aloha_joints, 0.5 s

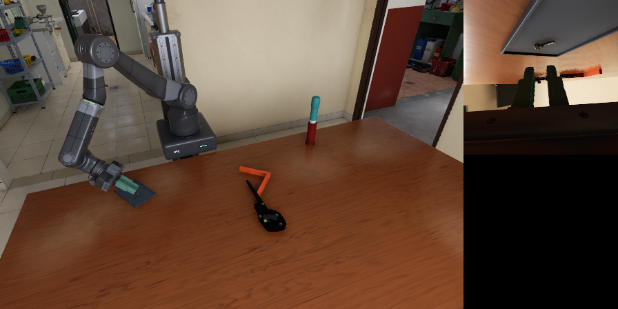R joints 54 58 80 50 78 38, 418 -273 46, 41 71 -57, -87 50 0, 15. Torso joints 420. Base. Camera 1301 -164 703, -80 25 -55, 33 94 -4
[0.936, 1.013, 1.401, 0.876, 1.355, 0.667, 0.13, 0.420, 0.000, 0.000, 0.000]

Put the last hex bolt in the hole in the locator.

[0.967, 1.010, 1.461, 0.962, 1.268, 0.676, 0.13, 0.420, 0.000, 0.000, 0.000]
